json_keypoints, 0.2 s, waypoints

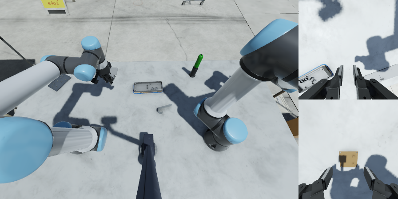R 429 -666 76, -1 0 -100, -81 59 1, 73. L 398 247 161, 0 0 -100, 46 89 0, 24. Camera -96 -1 845, 46 -1 -89, -2 -100 0
{"right": {"points": [430.0, -666.3, 196.3, 466.8, -693.6, 76.0, 391.2, -638.9, 76.7]}, "left": {"points": [397.4, 247.1, 281.0, 407.7, 266.2, 161.0, 387.7, 227.1, 161.1]}}

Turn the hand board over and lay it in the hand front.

{"right": {"points": [430.1, -666.3, 192.8, 465.1, -692.4, 72.5, 392.8, -640.1, 73.2]}, "left": {"points": [397.4, 247.1, 281.1, 407.6, 266.2, 161.0, 387.6, 227.1, 161.2]}}
